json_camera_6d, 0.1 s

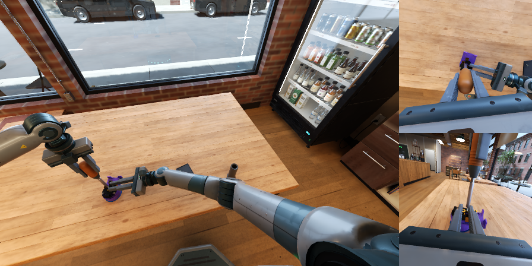R -425 260 723, -98 21 5, -12 -72 68, 17. L -456 161 621, 0 68 73, 87 -36 34, 34. Base. Camera 779, 0 -69 -73
{"right": {"position": [-0.425, 0.260, 0.723], "rotation": [-0.174, -0.660, -0.731, -0.122, -0.722, 0.681], "gripper": 0.017}, "left": {"position": [-0.456, 0.161, 0.621], "rotation": [-0.492, -0.636, 0.594, 0.870, -0.356, 0.340], "gripper": 0.034}, "base": [0.000, 0.000, 0.000]}

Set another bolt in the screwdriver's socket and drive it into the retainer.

{"right": {"position": [-0.425, 0.260, 0.723], "rotation": [-0.174, -0.660, -0.731, -0.122, -0.722, 0.681], "gripper": 0.017}, "left": {"position": [-0.455, 0.164, 0.622], "rotation": [-0.493, -0.636, 0.594, 0.870, -0.357, 0.340], "gripper": 0.024}, "base": [0.000, 0.000, 0.000]}
